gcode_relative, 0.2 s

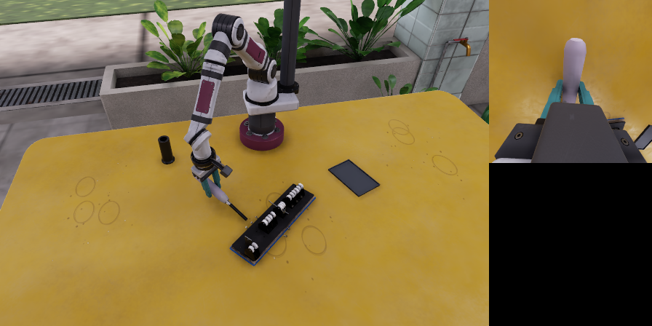R 289 -218 52, -14 10 -99, -59 79 16, 29. Camera 1053 -237 860, -73 11 -68, 18 98 -2

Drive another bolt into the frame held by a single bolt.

G91 G1 X-0.1 Y0.7 Z-0.1 A0.0 B0.0 C0.0 S0.0
